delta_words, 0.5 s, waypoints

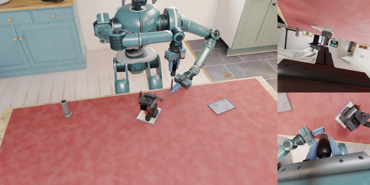R 189 761 1033, 1 100 0, -87 1 -50, 34. L 198 942 1040, -74 27 -62, 64 0 -76, 3. Base. Camera 1029, -1 68 74, 100 1 0

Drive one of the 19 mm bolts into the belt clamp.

R down 4 away 1 tipaway 0 close 34 L left 2 near 1 tipnear 5 tipleft 6 open 3
